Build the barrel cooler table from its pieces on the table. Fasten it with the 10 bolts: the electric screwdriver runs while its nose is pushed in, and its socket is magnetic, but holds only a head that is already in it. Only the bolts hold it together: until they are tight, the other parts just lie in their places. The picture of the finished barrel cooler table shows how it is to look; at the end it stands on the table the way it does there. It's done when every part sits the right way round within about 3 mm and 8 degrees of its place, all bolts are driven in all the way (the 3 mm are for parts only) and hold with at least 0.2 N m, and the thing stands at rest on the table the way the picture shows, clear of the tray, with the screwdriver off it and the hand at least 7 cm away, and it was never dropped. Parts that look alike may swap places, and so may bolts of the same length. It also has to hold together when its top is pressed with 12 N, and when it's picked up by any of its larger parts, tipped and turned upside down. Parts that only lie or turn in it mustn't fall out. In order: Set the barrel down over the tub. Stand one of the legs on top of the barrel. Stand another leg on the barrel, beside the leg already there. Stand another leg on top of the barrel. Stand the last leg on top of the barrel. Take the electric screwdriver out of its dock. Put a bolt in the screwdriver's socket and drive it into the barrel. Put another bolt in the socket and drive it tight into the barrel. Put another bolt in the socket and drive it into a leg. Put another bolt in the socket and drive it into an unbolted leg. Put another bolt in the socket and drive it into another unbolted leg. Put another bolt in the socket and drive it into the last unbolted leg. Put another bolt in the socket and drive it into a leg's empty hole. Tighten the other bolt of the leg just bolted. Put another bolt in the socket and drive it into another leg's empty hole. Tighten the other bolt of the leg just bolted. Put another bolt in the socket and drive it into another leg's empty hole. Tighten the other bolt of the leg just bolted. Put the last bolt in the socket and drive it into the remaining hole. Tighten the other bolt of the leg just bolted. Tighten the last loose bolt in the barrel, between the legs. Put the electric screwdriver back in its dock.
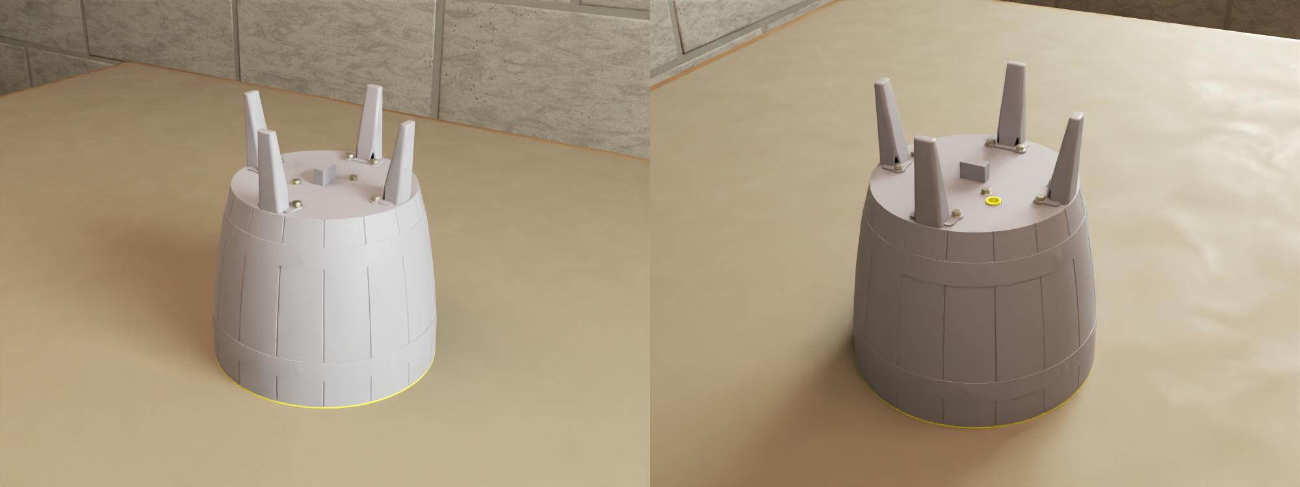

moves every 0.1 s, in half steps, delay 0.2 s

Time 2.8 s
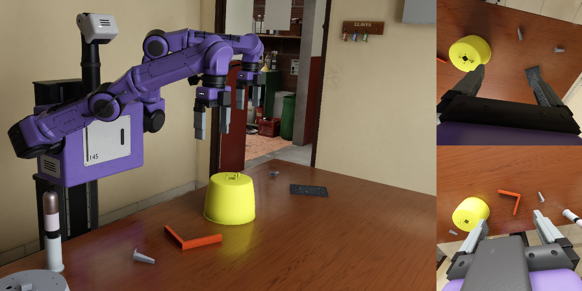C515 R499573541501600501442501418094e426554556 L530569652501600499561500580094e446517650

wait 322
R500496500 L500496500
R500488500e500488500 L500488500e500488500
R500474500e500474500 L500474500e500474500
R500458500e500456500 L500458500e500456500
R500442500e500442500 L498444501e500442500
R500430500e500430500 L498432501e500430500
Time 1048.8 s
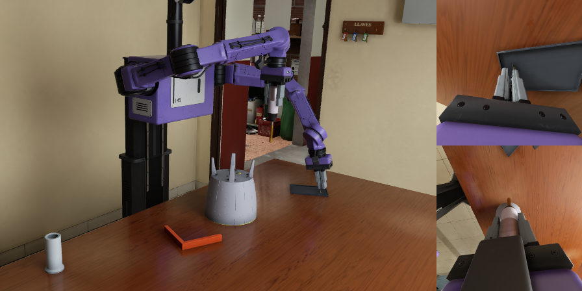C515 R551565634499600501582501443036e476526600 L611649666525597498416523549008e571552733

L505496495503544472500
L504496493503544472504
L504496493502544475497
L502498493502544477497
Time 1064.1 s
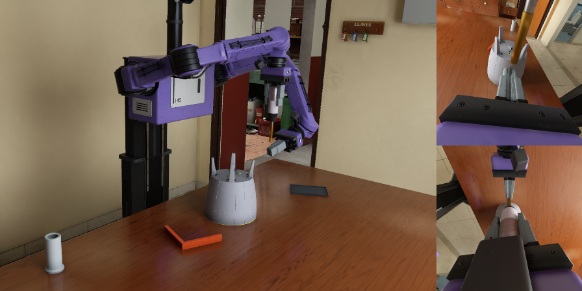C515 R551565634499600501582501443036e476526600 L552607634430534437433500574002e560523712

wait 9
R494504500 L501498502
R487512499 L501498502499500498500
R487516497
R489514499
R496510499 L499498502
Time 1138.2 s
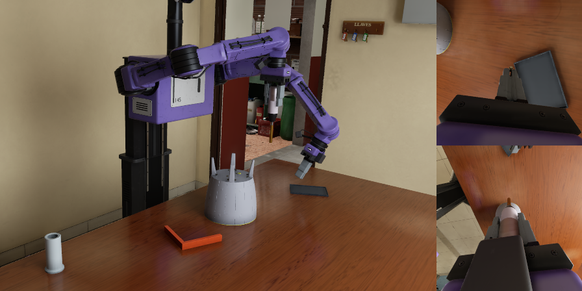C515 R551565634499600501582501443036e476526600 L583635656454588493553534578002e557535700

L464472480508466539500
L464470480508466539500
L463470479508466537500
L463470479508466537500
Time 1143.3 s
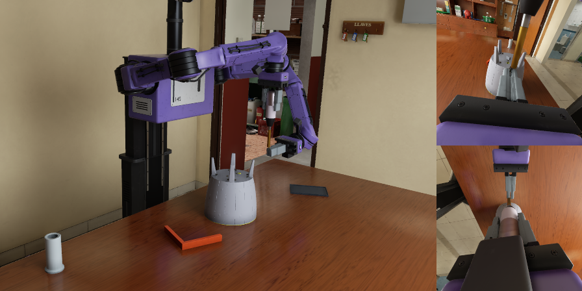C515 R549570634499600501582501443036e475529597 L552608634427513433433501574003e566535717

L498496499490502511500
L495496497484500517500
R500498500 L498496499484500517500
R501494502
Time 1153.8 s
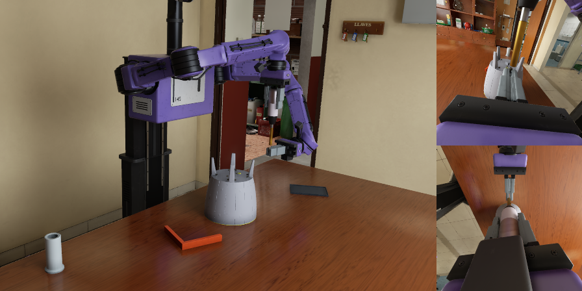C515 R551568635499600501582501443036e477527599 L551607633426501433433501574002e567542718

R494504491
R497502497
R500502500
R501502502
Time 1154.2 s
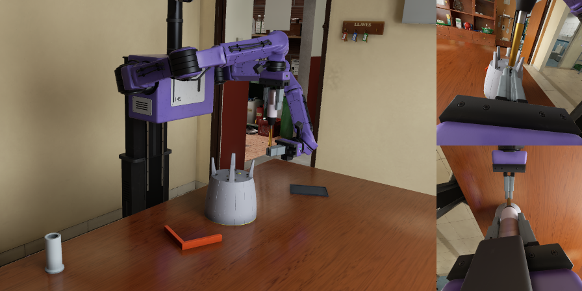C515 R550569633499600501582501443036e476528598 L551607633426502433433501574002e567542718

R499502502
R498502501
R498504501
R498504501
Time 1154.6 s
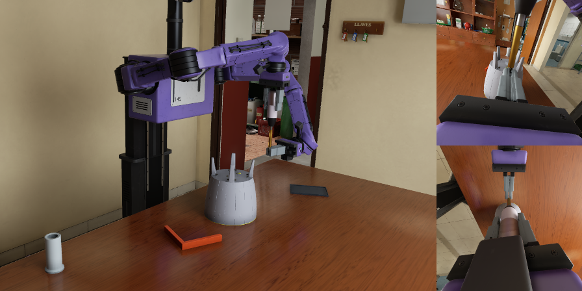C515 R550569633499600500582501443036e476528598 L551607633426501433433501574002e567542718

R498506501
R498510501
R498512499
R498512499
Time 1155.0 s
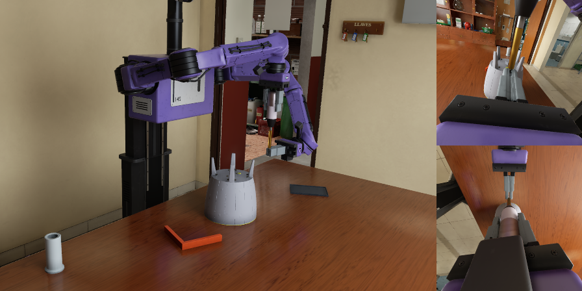C515 R550570633499600500582501443036e476529598 L551607633426502433433501574002e567542718

R500508500
R500506500
hold
R500502500
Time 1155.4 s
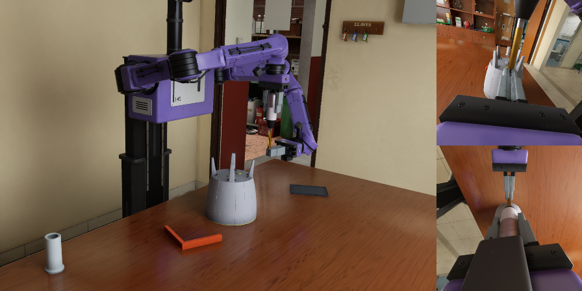C515 R550571633499600501582501443036e476529597 L551608633426502433433501574002e567542718

R500498500
R500494500
R500492500
R498494501
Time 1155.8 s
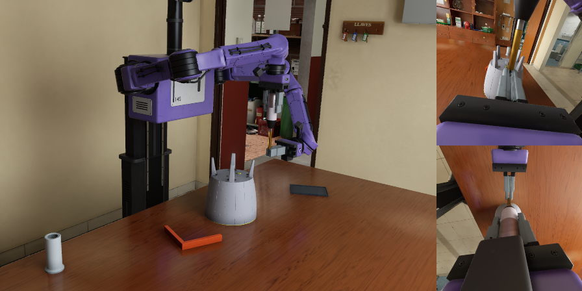C515 R550571633499600501582502443036e476529597 L551608633426502433433501574003e567542718

hold
hold
hold
hold
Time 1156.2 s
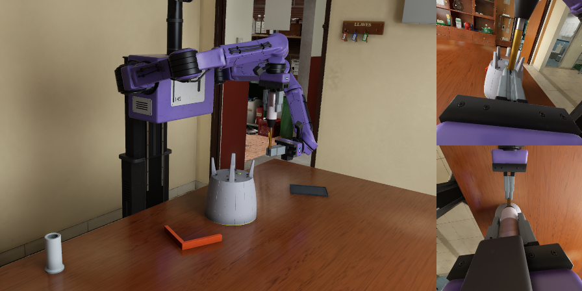C515 R550570633499600500582501443036e476529597 L551607633426502433433501574002e567542718

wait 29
L500500500500500500514
L500500500500500500510
hold
hold
hold
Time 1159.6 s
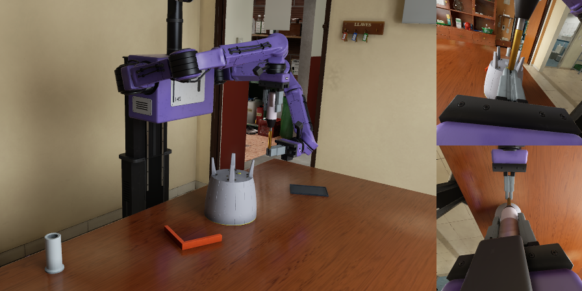C515 R550570633499600501582501443036e476529597 L551607633426501433433501574002e567542718

hold
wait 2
R500486500 L498504501
R500468500 L498510501
R488458493 L495512497501500498500
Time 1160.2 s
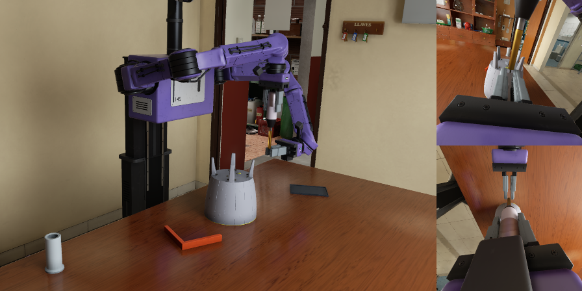C515 R550570633499600501582501443036e476529597 L551607633426501433433501574012e567542718

R466460480 L493506489504502493500
R439472462 L488496476511506487497e484472469
R414486446 L479486458517510477509
R397496438 L471482445523512471497
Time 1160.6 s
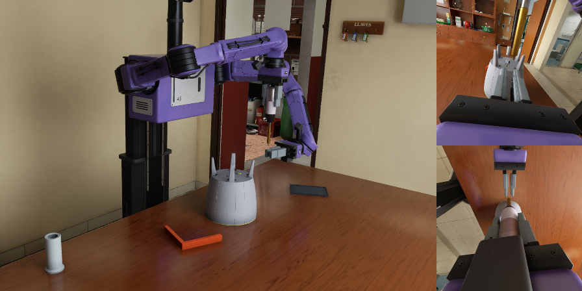C515 R548565631499600500582501443036e474526597 L551609633425503434434501575012e567542717

R386502437 L464484441528510466500
R383504440 L459492447532506463500
R382506442 L453504454534500462497
R383506441 L449514464534494462500
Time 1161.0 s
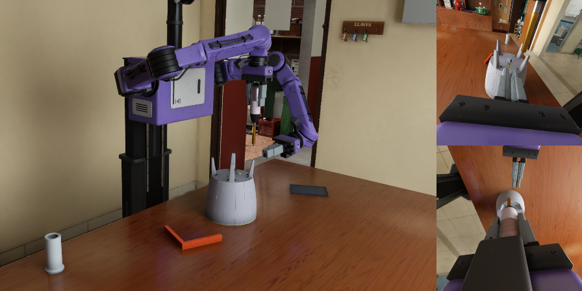C515 R532565622500600501582501443036e461527586 L547606624424523440438501579005e562534709

R385506441 L445524471532490465506
R397514444 L446530477527488468500
R416526454 L447532479520490474500e443458457
R444542467 L450534476512492482500
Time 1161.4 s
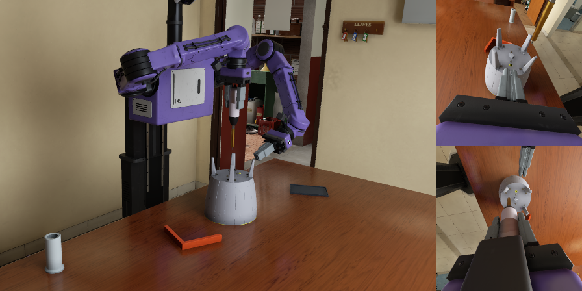C515 R514566612499600501582501443036e443530577 L538608618432548444436499577002e552522701

R470558481 L453534469
R487566491 L461532469
R497562497 L471526475
R499548498 L481518484
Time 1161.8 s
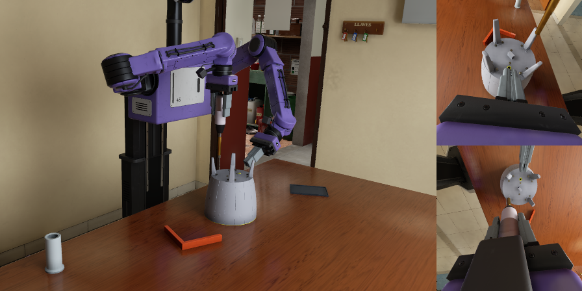C515 R504573607499600501582501443036e431533573 L530613614440558446433500575002e544517695

R498530501 L489512490500500500500
R499516502
R499508502 L498504501
R499506502 L501504502
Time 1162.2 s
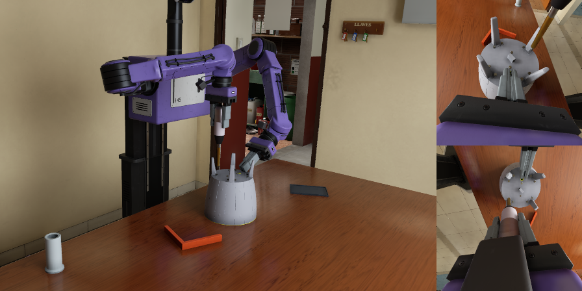C515 R504581607499600501582502443036e429538572 L527617611440558446433500574002e543520691

R501506502 L501506502
hold
R500502500
hold
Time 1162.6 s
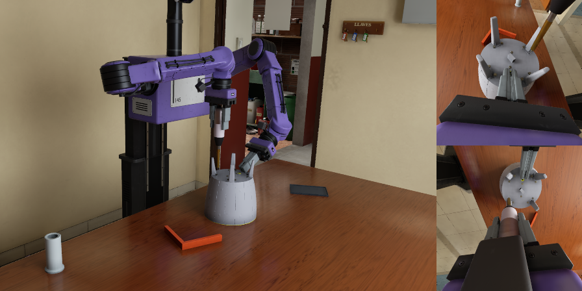C515 R504582607499600501582501443036e429538572 L527617611440558445433501574002e543521692

hold
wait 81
R502500499
R502504499
R499506498
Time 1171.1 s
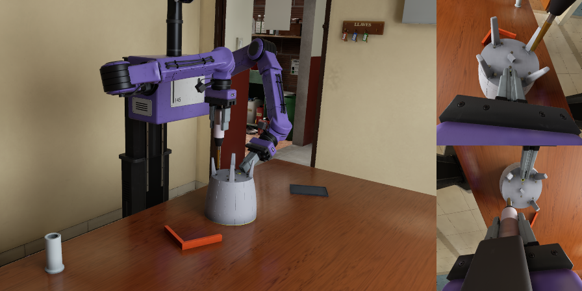C515 R504583607499600501582501443036e429539572 L527617611440558445433501574002e543521692

hold
R497504497
hold
R499502498
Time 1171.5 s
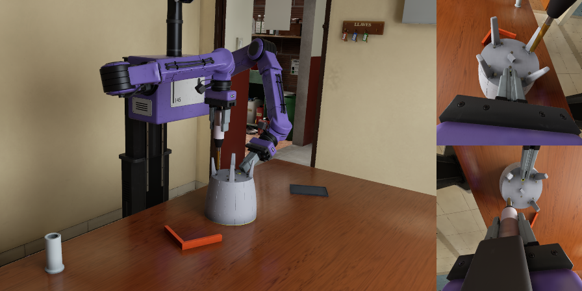C515 R504584607499600501582501443036e429539572 L527617611440558445433501574002e543521692

R500502500
hold
hold
hold
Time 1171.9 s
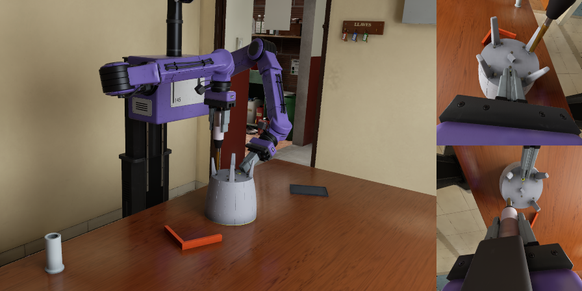C515 R504584607499600501582501443036e428539572 L527617611440558445433501574002e543521692

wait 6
R502500499
R501502498
hold
R501502498
hold
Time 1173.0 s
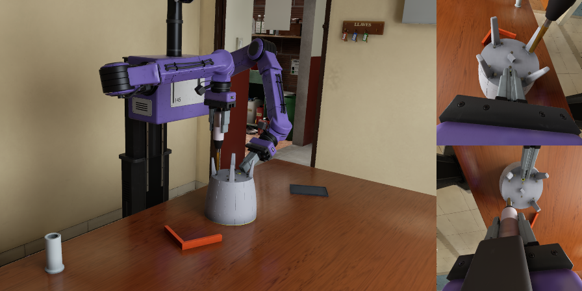C515 R504585607499600501582501443036e428539572 L527617611440558445433501574002e543521692

R499502498
R500502500
hold
hold
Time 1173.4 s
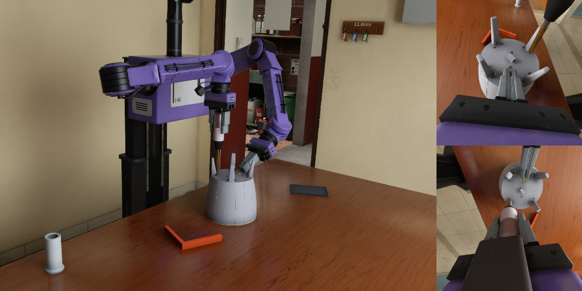C515 R504585606499600501582501443036e428540572 L527617611440558445433501574002e543521692

R502498499
R502498499
R502500499
hold
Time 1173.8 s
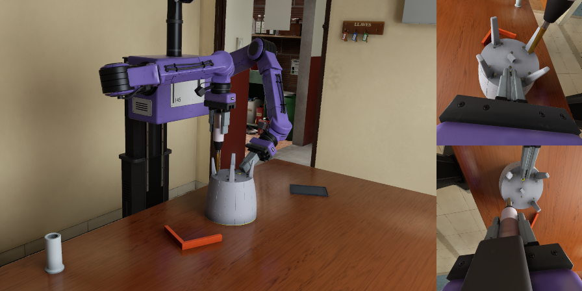C515 R504586606499600501582501443036e428540572 L527617611440558445433501574002e543521692

hold
R500500500
hold
hold
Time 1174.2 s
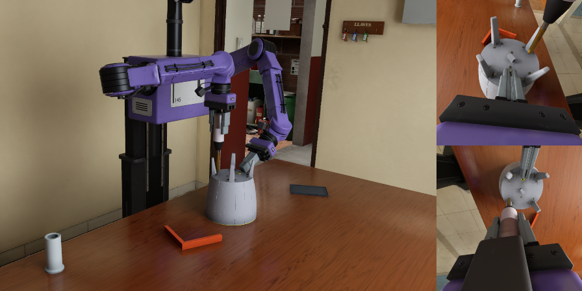C515 R504586606499600501582501443036e428540572 L527617611440558445433501574002e543521692

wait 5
R500500500
hold
R500502500
hold
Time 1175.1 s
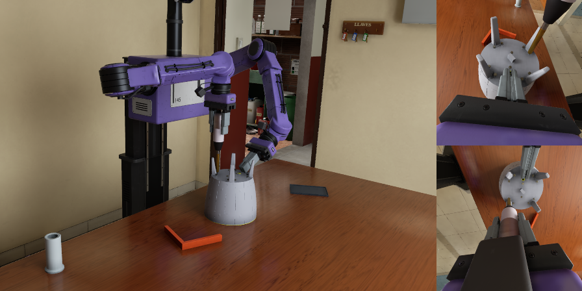C515 R504586606499600501582501443036e428540572 L527617611440558445433501574002e543521692

R502502499
hold
R502504499
hold
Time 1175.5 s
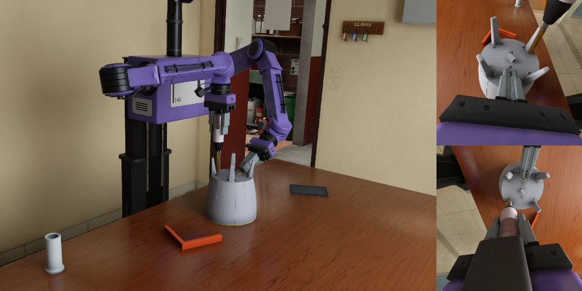C515 R504586606499600501582501443036e428540572 L527617611440558445433501574002e543521692

R501504498
R503504497
hold
R505504497
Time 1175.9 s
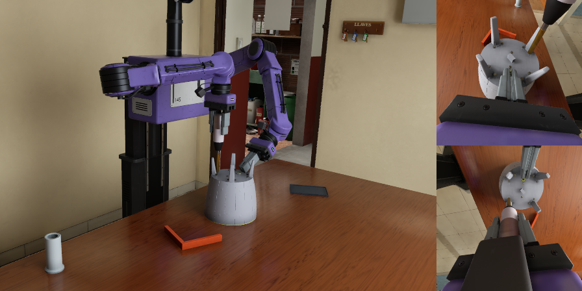C515 R504586606499600500582501443036e429540572 L527617611440558445433501574002e543521692

R507502494
hold
R503504497
hold
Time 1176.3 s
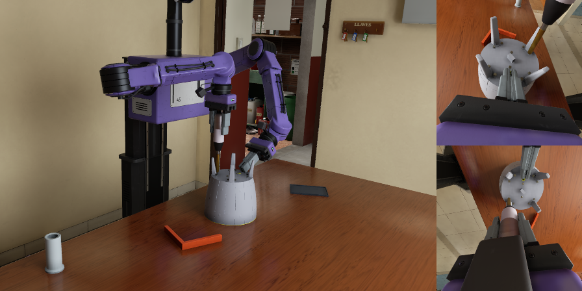C515 R504586606498600501582502443036e429540572 L527617611440558445433501574002e543521692

R498504501
hold
hold
R500504500
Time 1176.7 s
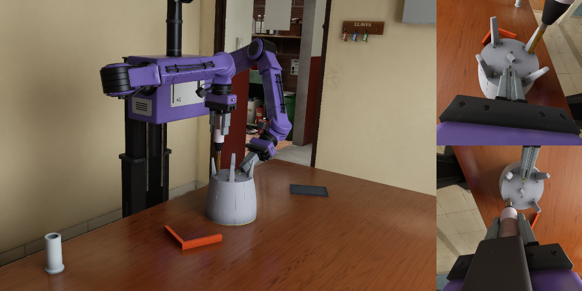C515 R504586606498600501582502443036e429540572 L527617611440558445433501574002e543521692

L500506500
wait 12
R500506500
R500508500
hold
R502508499
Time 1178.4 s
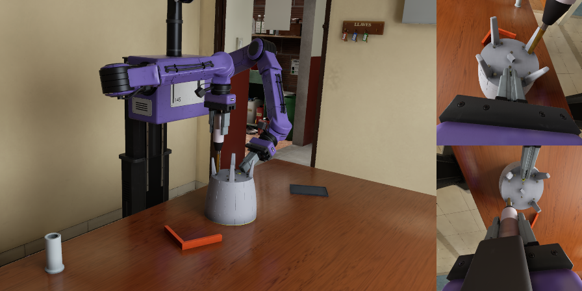C515 R504586607499600500582501443036e428540572 L527617611440558445433501574002e543521692

R502508499
hold
R501508498
hold
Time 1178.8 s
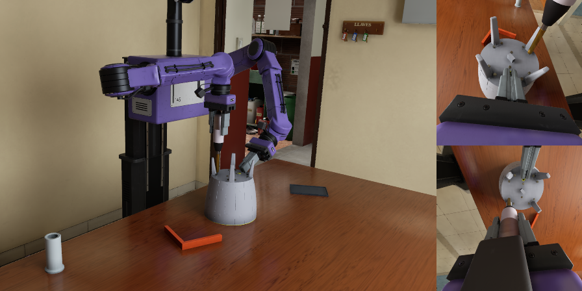C515 R504587607499600500582501443036e429540572 L527617611440558445433501574002e543521692

R499508498
R500508500
hold
R502510499
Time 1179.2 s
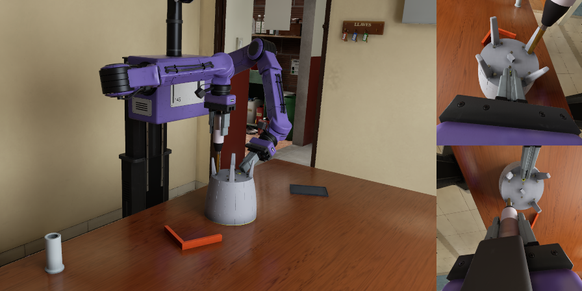C515 R504587607499600500582501443036e428540572 L527617611440558445433501574002e543521692

hold
hold
hold
hold
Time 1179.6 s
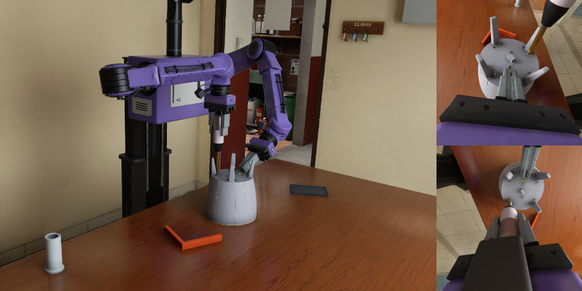C515 R504587607499600500582501443036e428540572 L527617611440558445433501574002e543521692

hold
hold
hold
hold
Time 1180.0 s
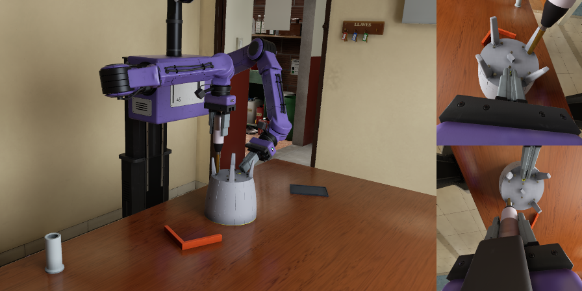C515 R504587607499600500582501443036e428540572 L527617611440558445433501574002e543521692

R502508499
hold
hold
hold
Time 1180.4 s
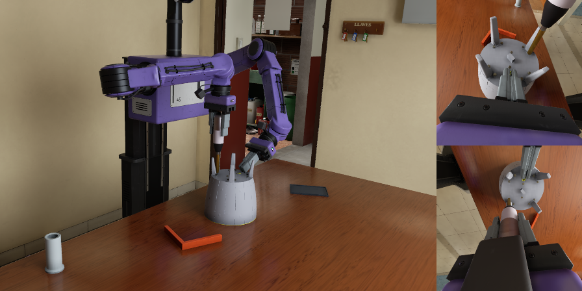C515 R504587607499600500582501443036e428541572 L527617611440558445433501574002e543521692

R501508498
hold
hold
hold
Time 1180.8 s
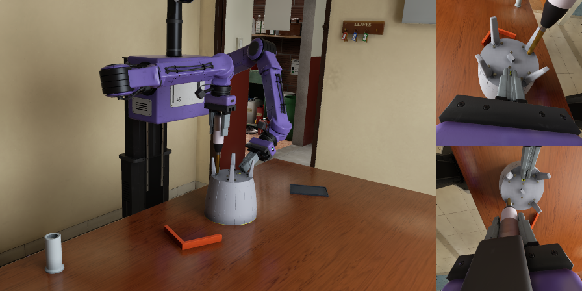C515 R504588607499600500582501443036e429541572 L527617611440558445433501574002e543521692

R502508499
hold
hold
hold
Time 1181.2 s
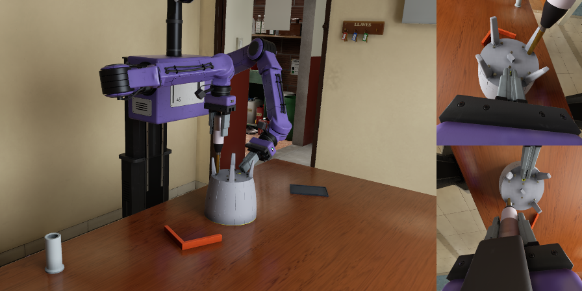C515 R504588607499600500582501443036e428541572 L527617611440558445433501574002e543521692

hold
hold
hold
hold
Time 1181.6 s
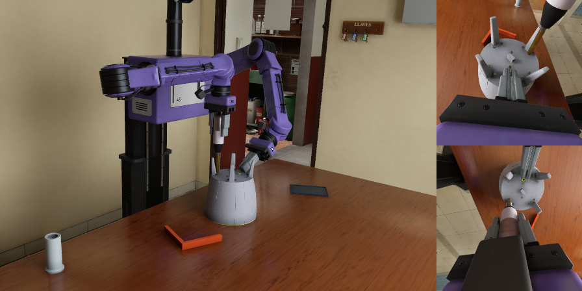C515 R504588607499600500582501443036e429541572 L527617611440558445433501574002e543521692

hold
hold
hold
hold
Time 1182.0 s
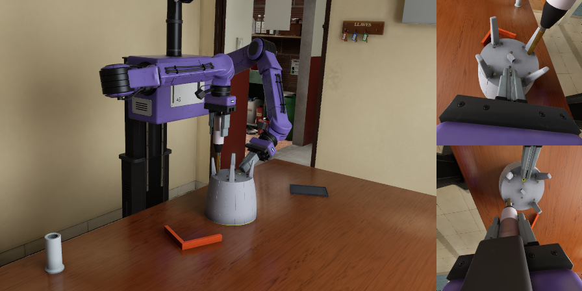C515 R504588607498600500582501443036e429541572 L527617611440558445433501574002e543521692

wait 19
R502504499
R502500499
R501498498
R501496498
R501496498
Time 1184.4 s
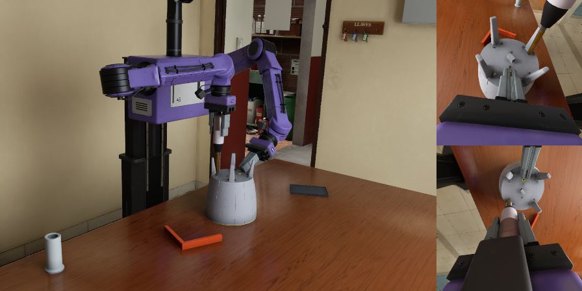C515 R504587607498600500582501443036e429541572 L527617611440558445433501574002e543521692

R500494500
R500490500
R499486498
R505482488
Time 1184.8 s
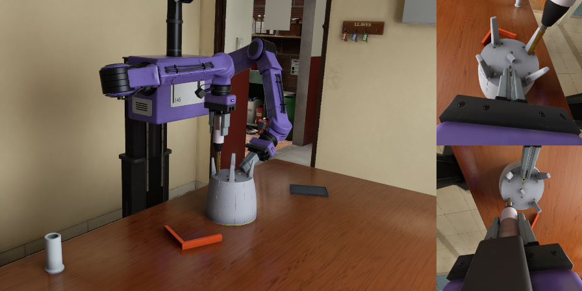C515 R504587606498600501582502443036e428540572 L527617611440558445433501574002e543521692

R508484475
R505490466
R499494463
R495496472
